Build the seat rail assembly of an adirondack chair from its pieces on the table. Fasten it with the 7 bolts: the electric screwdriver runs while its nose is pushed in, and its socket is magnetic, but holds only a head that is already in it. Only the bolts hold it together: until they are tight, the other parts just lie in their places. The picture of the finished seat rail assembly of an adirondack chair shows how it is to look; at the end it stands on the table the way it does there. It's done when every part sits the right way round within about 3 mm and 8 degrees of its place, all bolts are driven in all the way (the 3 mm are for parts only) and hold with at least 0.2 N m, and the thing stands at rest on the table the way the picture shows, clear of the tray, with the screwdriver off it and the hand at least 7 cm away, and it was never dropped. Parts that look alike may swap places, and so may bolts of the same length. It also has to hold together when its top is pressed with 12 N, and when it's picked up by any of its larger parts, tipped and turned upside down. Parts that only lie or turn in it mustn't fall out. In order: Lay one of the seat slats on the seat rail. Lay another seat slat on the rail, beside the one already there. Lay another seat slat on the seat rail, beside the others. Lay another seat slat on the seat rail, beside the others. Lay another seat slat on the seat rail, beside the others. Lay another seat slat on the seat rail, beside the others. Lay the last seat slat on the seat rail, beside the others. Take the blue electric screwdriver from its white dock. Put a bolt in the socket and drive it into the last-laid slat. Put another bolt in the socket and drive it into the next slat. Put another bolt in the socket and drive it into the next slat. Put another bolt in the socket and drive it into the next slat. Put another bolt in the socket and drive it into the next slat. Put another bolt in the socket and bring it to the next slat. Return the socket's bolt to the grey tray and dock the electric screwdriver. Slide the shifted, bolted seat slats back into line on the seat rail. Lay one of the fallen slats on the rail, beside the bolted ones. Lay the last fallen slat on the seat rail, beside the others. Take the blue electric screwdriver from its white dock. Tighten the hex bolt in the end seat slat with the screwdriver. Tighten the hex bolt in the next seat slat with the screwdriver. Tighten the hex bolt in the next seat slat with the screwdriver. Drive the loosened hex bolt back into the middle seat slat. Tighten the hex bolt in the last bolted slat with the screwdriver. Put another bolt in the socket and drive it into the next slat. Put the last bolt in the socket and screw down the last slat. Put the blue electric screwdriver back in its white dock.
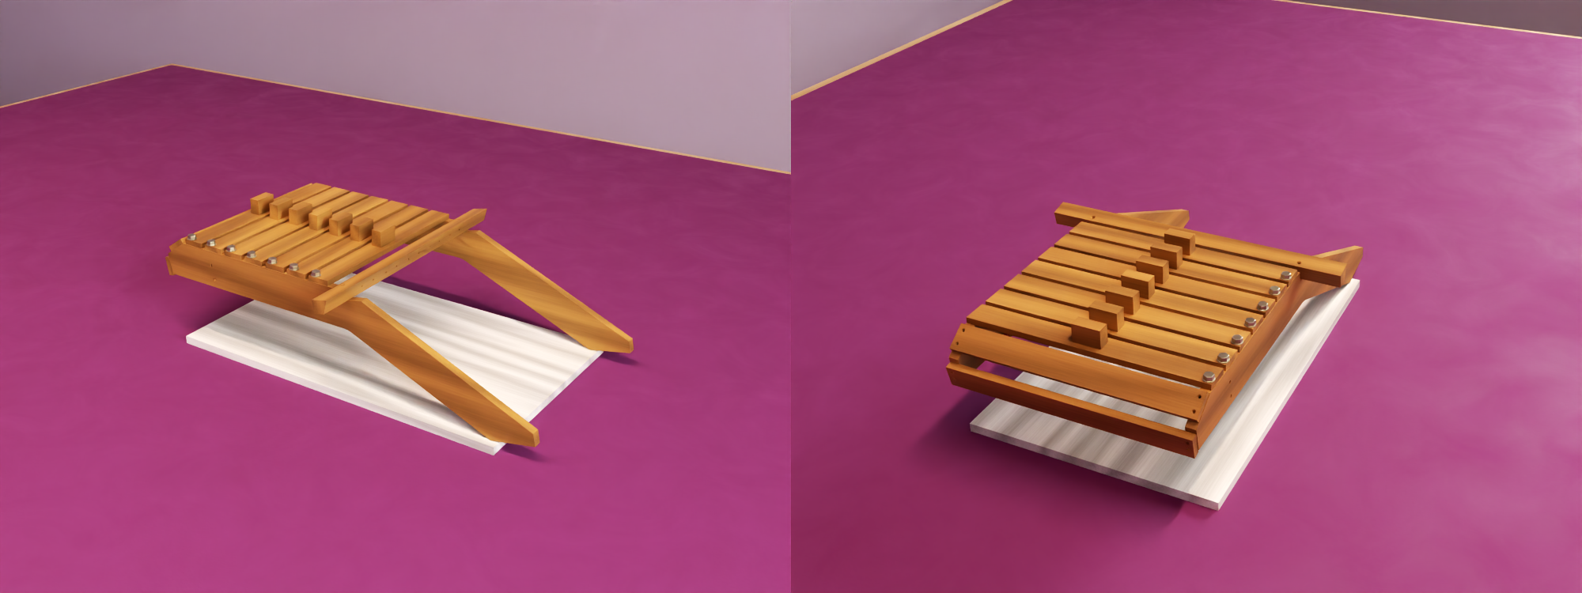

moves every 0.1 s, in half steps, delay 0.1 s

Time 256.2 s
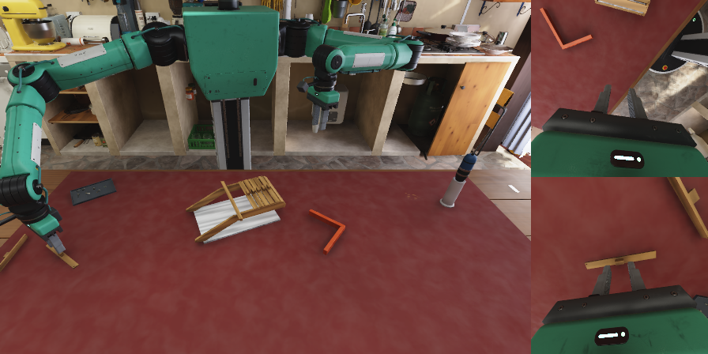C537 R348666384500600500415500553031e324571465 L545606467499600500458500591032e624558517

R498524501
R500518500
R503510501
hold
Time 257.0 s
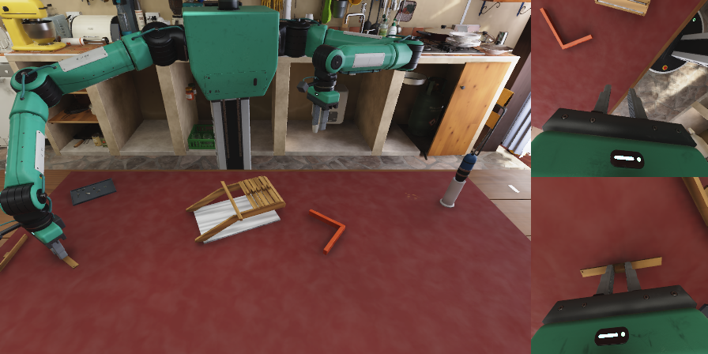C537 R347671384500600501415500553017e326573464 L545606467499600500458500591032e624558517

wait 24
R502494504
R500486504
R503476505
R509468505500496500500
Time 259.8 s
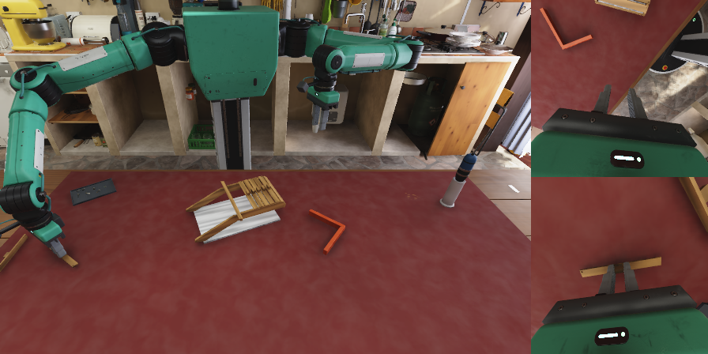C537 R347669384500600501415500553016e325571465 L545606467499600500458500591032e624558517

R522464509500488500500
R539462517500480500500
R559464525500470500500
R576470528500458500500
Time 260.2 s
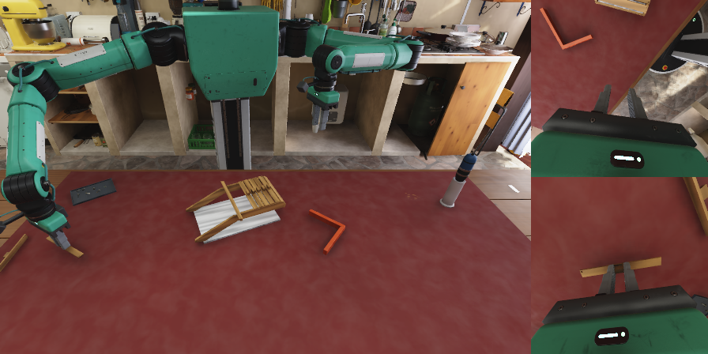C537 R355662387500600500408500540016e323569466 L545606467500600500458500591032e624558517

R586476532500452500500
R593480535500450500500
R598482537500448500500
R599484539502448499500
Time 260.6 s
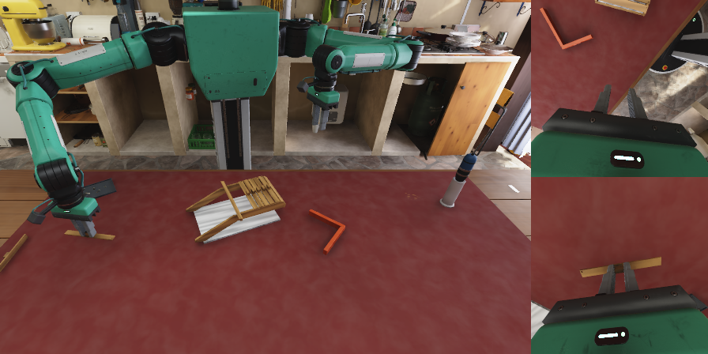C537 R374658394500600500400500504016e324569465 L545606467499600500458500591032e624558517

R600484541502446499500e518506473
R597482540500446500500
R598480537499448498500
R599484535502448499500
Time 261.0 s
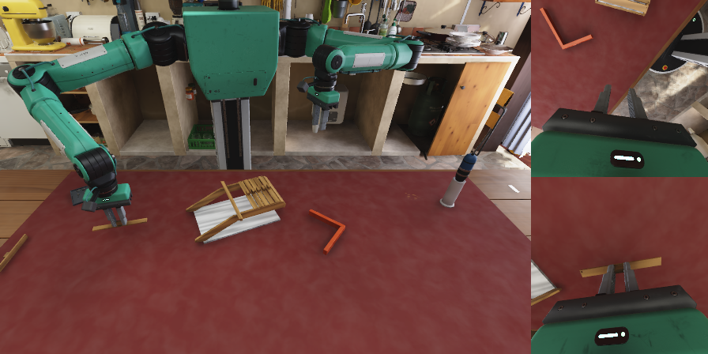C537 R395654402500600500406500465016e328571460 L545606467499600500458500591032e624558517

R597484531502448499500
R593484531500448500500
R591482532500448500500e541512456
R594482534500448500500
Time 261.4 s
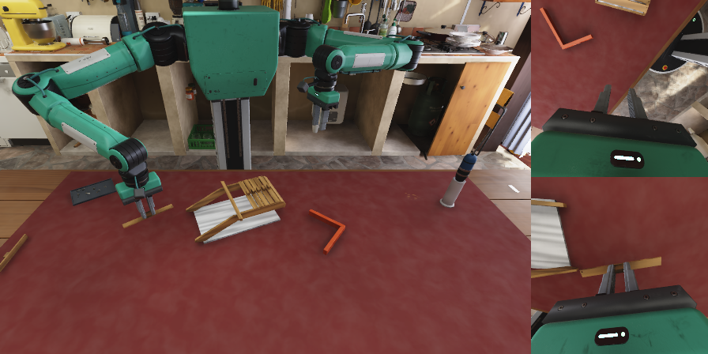C537 R415651409500600501426500432016e335574451 L545606467499600500458500591032e624558517

R599482535500448500500
R600486536500448500500
R600484536501448497500
R596482534501448497500e571508448
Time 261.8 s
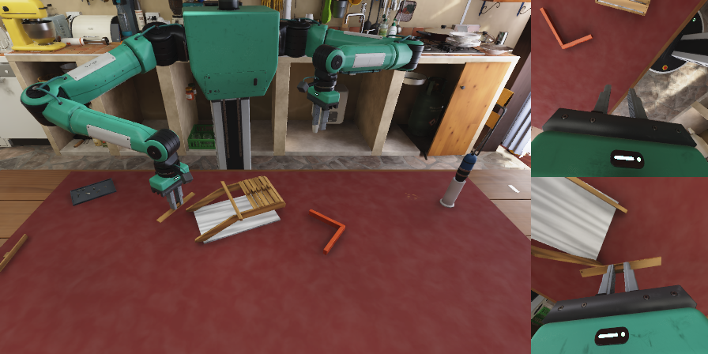C537 R436648416500600500457500410016e348578441 L546606467499600500458500591032e624558517

R594480534500448500500
R597480535500448500500
R597482535500448500500
R597482535500448500500
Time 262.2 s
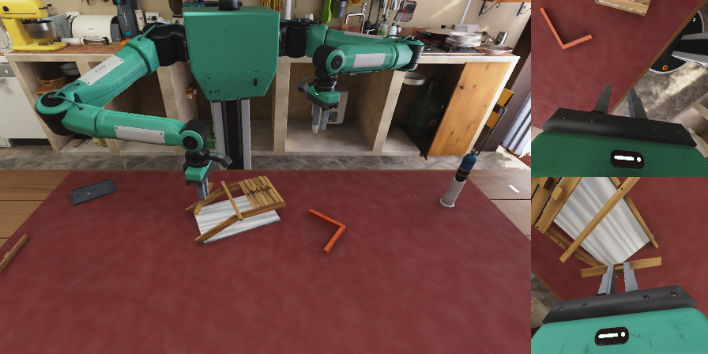C537 R457644423499600501495500400016e365579430 L546606467499600500458500591032e624558517

R593482533499448498500
R586484532499452498500
R574492529500460500500
R557506521500470500500
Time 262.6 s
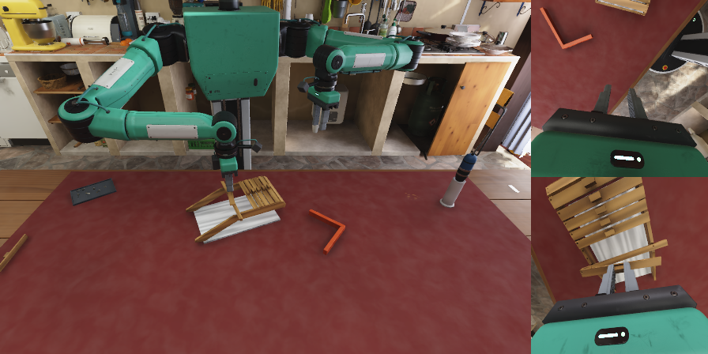C537 R475642429499600500529500404016e383580424 L546606467499600500458500591032e624558517

R538520515499478498500
R520530508501488497500
R508526503
R501518502500500500500
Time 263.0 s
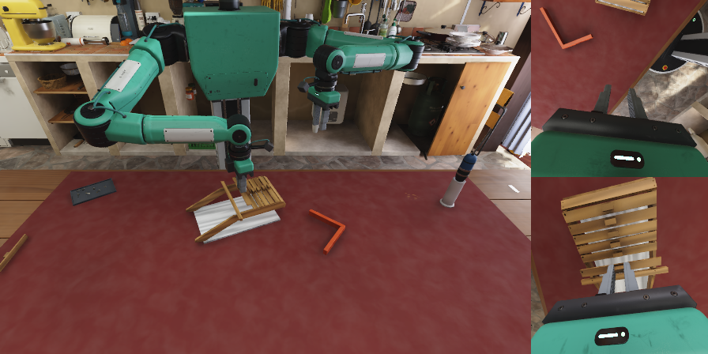C537 R481647431500600501539501408016e389583423 L546606467499600500458500591032e624558517

R499510503
R498506501
R498504501
hold
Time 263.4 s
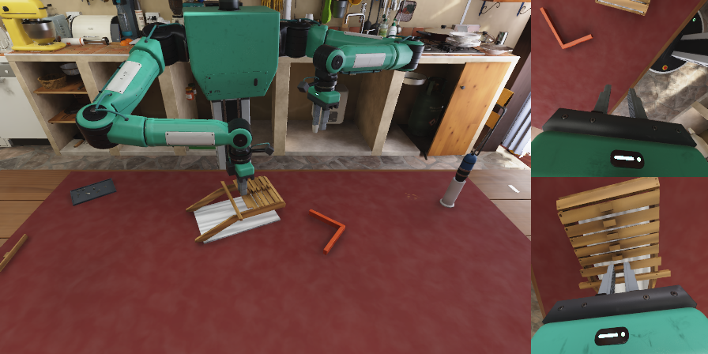C537 R481649431500600500539500408016e389584424 L546606467499600500458500591032e624558517

hold
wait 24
R499502503
R497506504
R496508502
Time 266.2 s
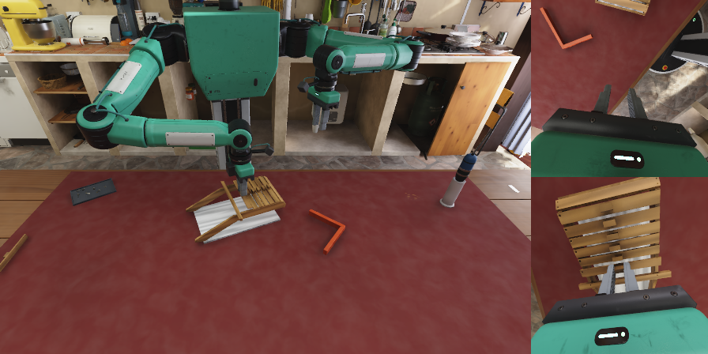C537 R481650431500600500539500408016e389585424 L546606467499600500458500591032e624558517

R496510502
R498508501
R498506501
hold
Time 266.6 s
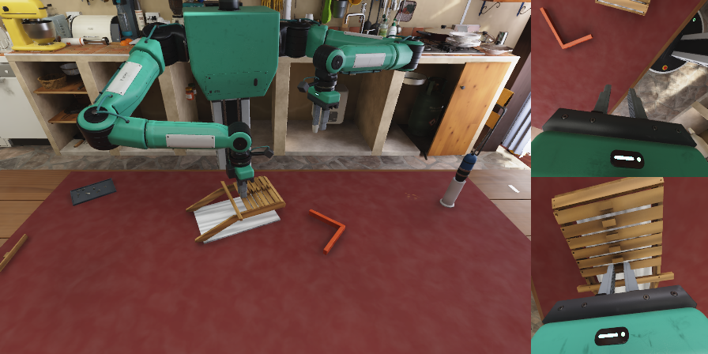C537 R481652431500600500539500408016e389585424 L546606467499600500458500591032e624558517

hold
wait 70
R499500503500500500515
hold
hold
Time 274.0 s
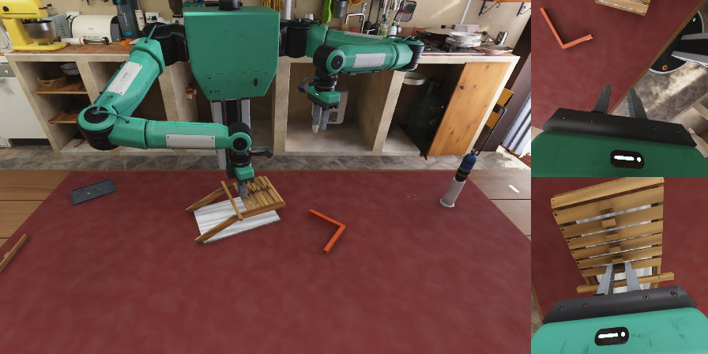C537 R481652431500600500539500408031e389586424 L546606467499600500458500591032e624558517

hold
R498498501
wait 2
R498492501
R498482501
R491472500
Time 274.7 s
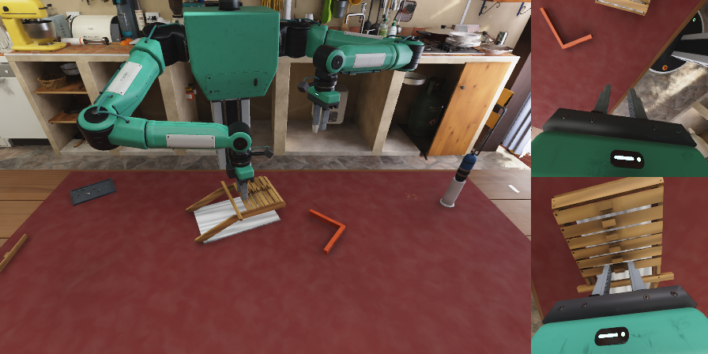C537 R481650431500600500539500408031e389585424 L546606467499600500458500591032e624558517

R481466498
R461466492500502500500
R442472486
R422482480500504500500e426474516
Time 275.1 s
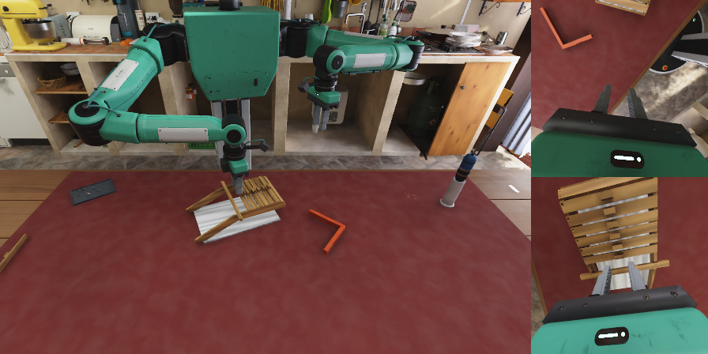C537 R474644429500600500538500408031e381581424 L546606467499600500458500591032e624558517

R407492474500506500500
R399500471500506500500
R396506473500506500500
R395508471500506500500
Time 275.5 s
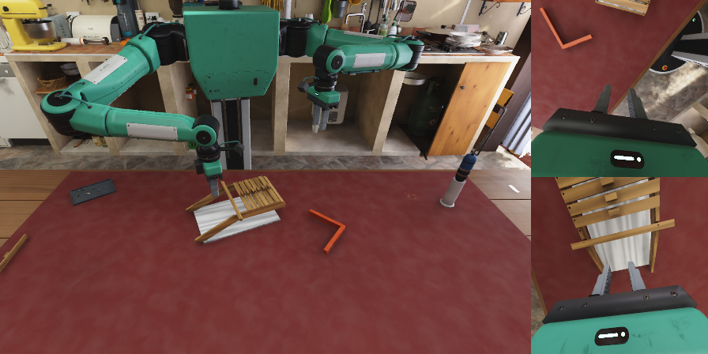C537 R454643423500600500534500406031e362576431 L546606467499600500458500591032e624558517

R395508471500506500500
R396508473500506500500
R398510472500506500500
R396510473501506502500
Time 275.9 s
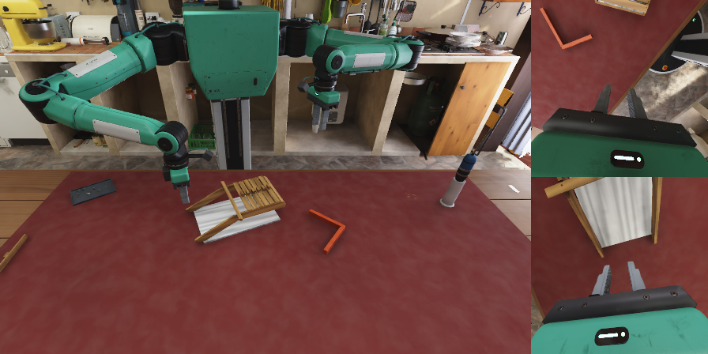C537 R431646417500600500530500405031e344573443 L546606467499600500458500591032e624558517

R397508476501506502500
R397506476500506500500e443474552
R396506473498506501500
R396506473498506501500
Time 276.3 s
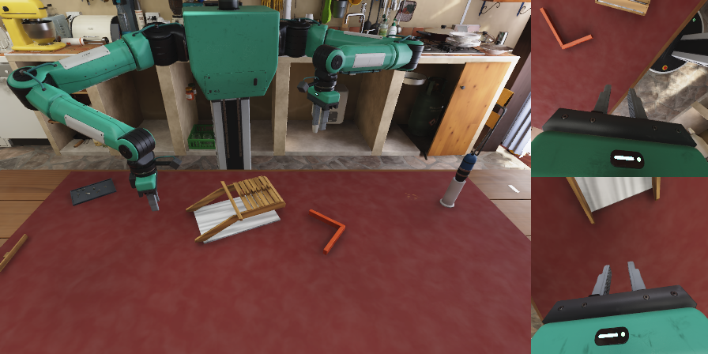C537 R409648411500600500526500403031e331567454 L545606467499600500458500591032e624558517

R395506475500506500500
R395506475500506500500
R395506475500506500500
R396506473500506500500
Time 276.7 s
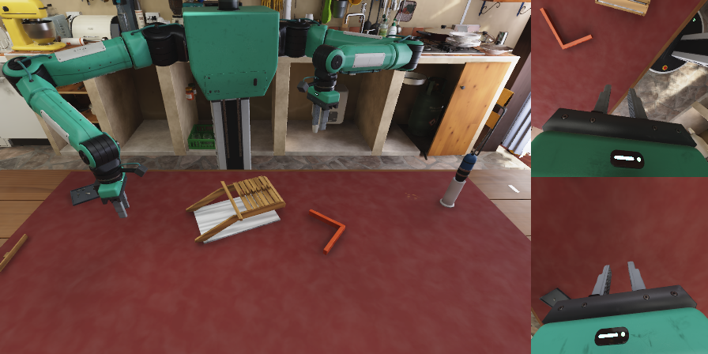C537 R387649405500600500522500402031e323564465 L545606467499600500458500591032e624558517

R393506472500506500500
R394506469498506501500
R397508470499506503500
R400508473499506503500
